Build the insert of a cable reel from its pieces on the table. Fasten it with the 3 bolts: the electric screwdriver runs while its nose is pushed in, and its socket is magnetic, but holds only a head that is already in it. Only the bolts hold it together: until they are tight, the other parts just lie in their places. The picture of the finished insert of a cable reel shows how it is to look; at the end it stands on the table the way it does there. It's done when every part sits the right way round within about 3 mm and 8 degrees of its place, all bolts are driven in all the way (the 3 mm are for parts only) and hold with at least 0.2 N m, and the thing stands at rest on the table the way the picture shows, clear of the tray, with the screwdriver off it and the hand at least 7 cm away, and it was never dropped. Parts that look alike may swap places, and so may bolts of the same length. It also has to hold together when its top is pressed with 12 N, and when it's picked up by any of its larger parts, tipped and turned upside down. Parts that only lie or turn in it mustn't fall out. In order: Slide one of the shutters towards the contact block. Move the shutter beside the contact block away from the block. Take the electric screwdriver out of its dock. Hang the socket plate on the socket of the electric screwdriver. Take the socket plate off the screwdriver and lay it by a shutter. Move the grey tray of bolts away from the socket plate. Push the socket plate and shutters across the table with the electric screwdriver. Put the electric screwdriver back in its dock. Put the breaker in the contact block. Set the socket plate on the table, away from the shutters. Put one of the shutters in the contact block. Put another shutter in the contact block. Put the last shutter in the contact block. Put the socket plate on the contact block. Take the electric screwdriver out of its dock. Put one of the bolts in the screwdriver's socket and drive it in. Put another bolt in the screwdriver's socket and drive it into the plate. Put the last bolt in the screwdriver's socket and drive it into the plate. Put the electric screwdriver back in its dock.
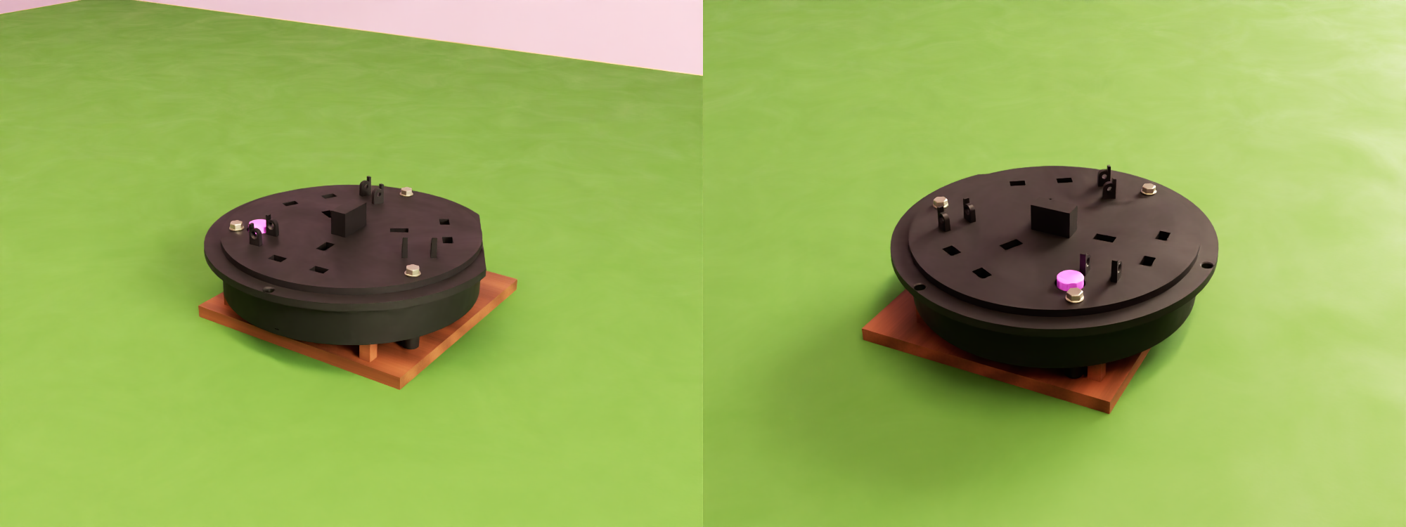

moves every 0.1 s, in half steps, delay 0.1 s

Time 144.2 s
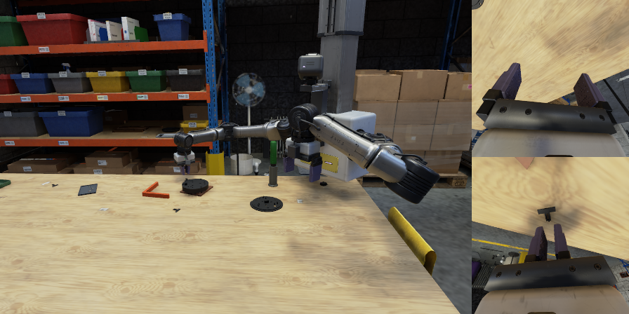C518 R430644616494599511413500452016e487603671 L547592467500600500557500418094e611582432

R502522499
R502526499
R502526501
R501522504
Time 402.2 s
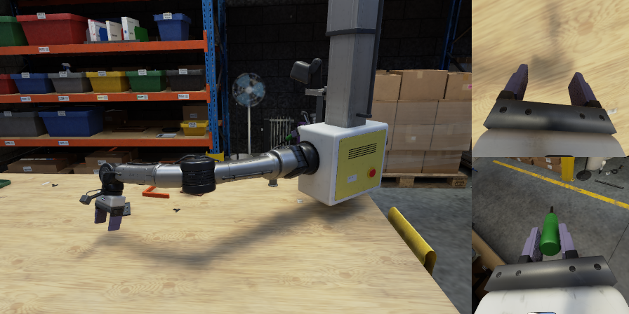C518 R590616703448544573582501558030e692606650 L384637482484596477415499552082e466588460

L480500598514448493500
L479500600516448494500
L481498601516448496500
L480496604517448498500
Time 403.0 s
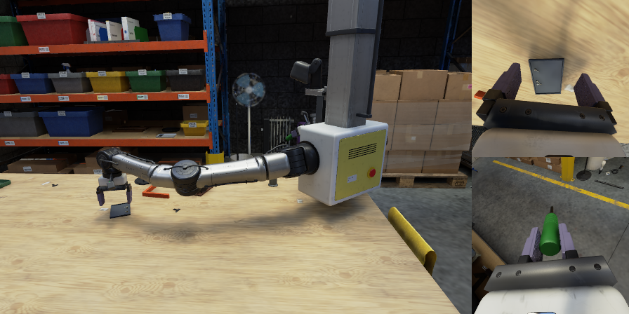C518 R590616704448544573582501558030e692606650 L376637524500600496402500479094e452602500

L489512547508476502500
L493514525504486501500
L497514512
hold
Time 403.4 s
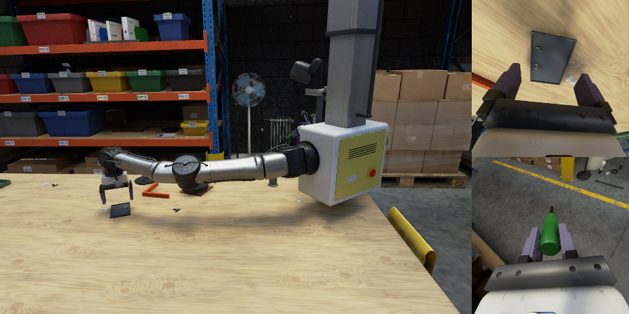C518 R590616703448544573582501558030e692606650 L374639531500600500405500468094e452602508

hold
hold
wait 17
L502502501
L500506500
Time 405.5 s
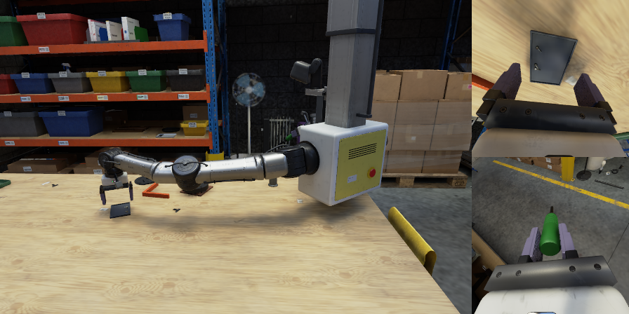C518 R590616703448544573582501558030e692606650 L374640531500600500405500468094e452602507

L500514500
L499524502
L501530504
L501534504
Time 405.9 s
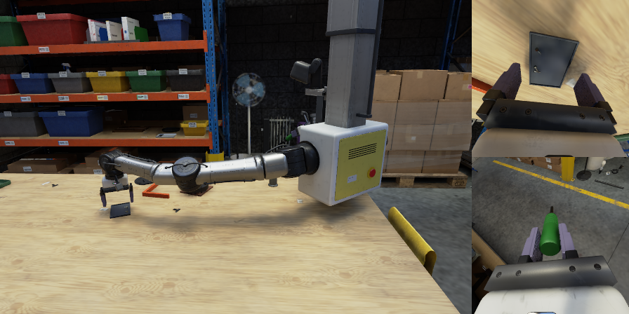C518 R590616703448544573582501558030e692606650 L374643531500600500405500468094e452604507

L501534504
L499528504
L499520502
L500512500
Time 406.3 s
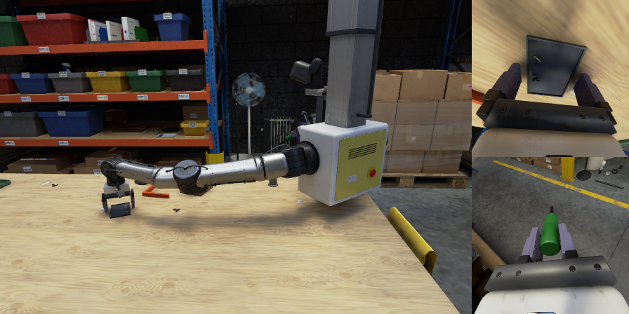C518 R590616703448544573582501558030e692606650 L374650532500600500405500468094e453607508

L501506498
L498502499
hold
L499500502
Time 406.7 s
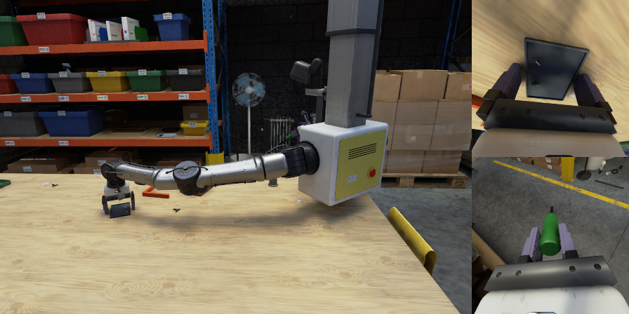C518 R590616703448544573582501558030e692606650 L374651532500600500405500468094e453607509

L502500501500500500460
L500500500500498500460
L500500500500498500460
hold
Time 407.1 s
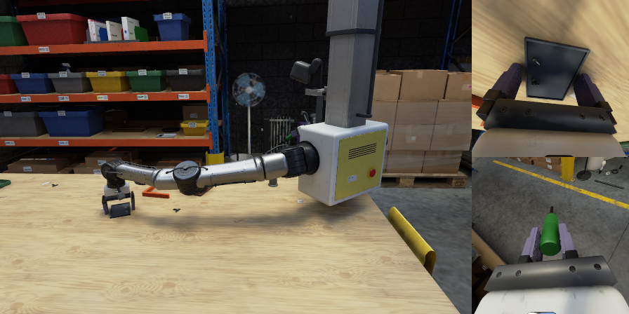C518 R590616703448544573582501558030e692606650 L374651532500600500406500467094e453607508

hold
L500500500500500500460
L498500499500500500490
L498500499500500500490
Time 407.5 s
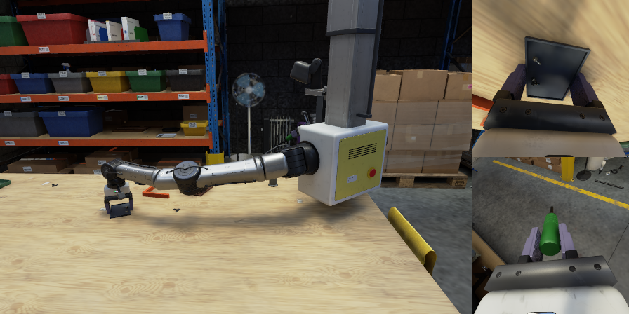C518 R590616703448544573582501558030e692606650 L374651532500600500405500467078e453607508

L498500499500500500490
hold
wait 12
L500496500
L500490500
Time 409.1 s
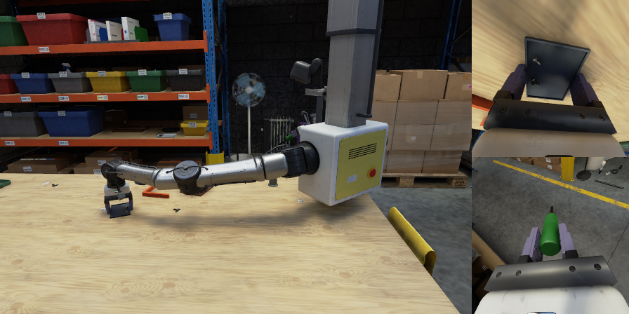C518 R590616704448544573582501558030e692606650 L374651532500600500405500467078e453607508

L500480500
L498466501
L496448501
L495442503
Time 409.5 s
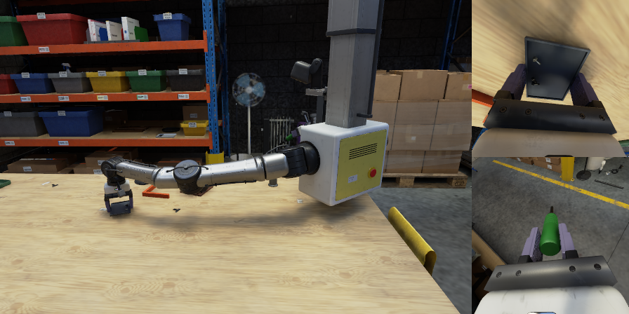C518 R590616703448544573582501558030e692606650 L375646532500600500405500467078e452605508

L496446501
L498456501
L499466502
L499476502
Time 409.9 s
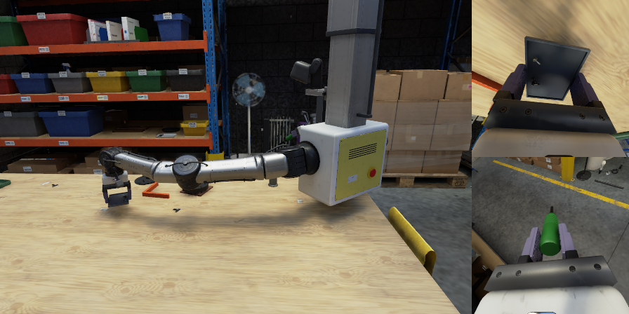C518 R590616703448544573582501558030e692606650 L375638532500600500405500467078e452601508

hold
hold
hold
hold
hold
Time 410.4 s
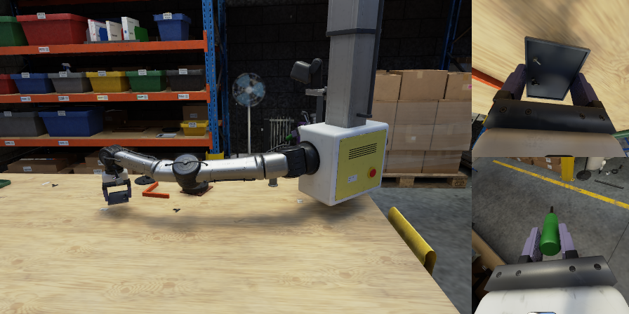C518 R590616703448544573582501558030e692606650 L375637532500600500405500467078e452601508

L496492501
hold
hold
hold
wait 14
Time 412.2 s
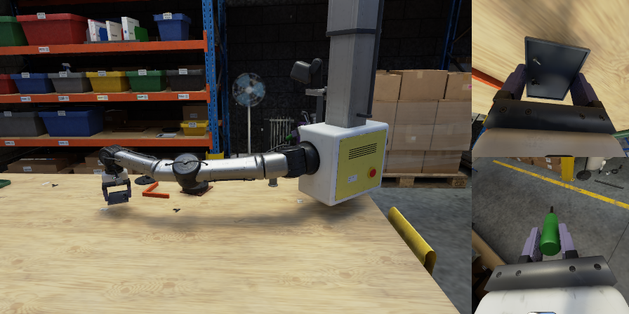C518 R590616703448544573582501558030e692606650 L375636532500600500405500467078e452600509

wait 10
L502494501
L511492505
L524492511
L543494518
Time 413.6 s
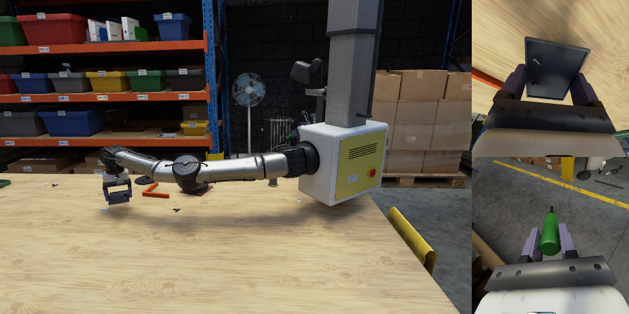C518 R590616703448544573582501558030e692606650 L376636533500600500405500467078e452603504

L558496524e509516428
L559494526
L550492524
L544490522
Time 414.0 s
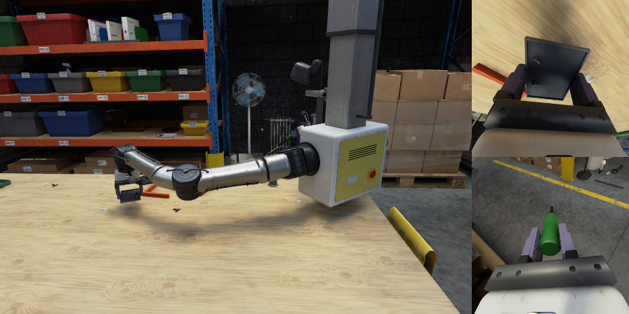C518 R590616703448544573582501558030e692606650 L388637538500600499405499468078e454606491

L544494522
L546494523
L546494523
L546492523
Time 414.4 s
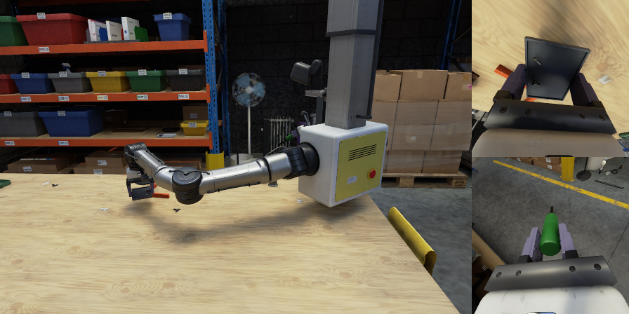C518 R590616703448544573582501558030e692606650 L398637542500600499405500467078e455605485

L550492524
L566492530
L585494537
L595494540
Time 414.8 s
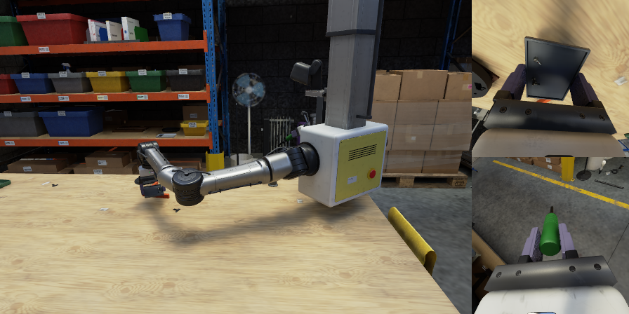C518 R590616703448544573582501558030e692606650 L412637548500600499405500467078e456604481

L594494542
L593494546
L589492545e497502510
L581492538
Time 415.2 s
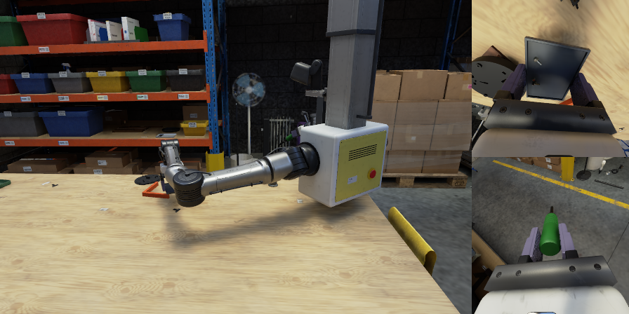C518 R590616703448544573582501558030e692606650 L432637557500600499405500467078e457605481

L568492531
L548494521
L527492514
L511492507
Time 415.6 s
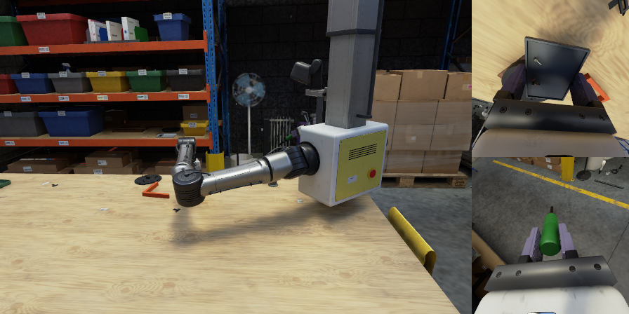C518 R590616703448544573582501558030e692606650 L446637562500600499405500467078e456606483

L501492504
hold
hold
hold
L498492501
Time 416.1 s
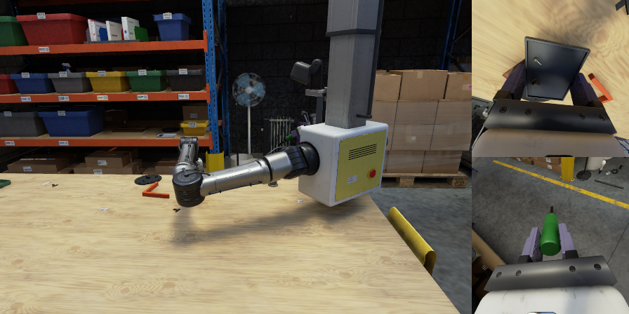C518 R590616703448544573582501558030e692606650 L447637563500600500405500467078e456606483

R498486501e500484500 L498482501e501486498
R498470501e500468500 L498464501e501470498
R498456501e500456500 L498452501e501456498
R498456499e501456498 L498450501e501454498
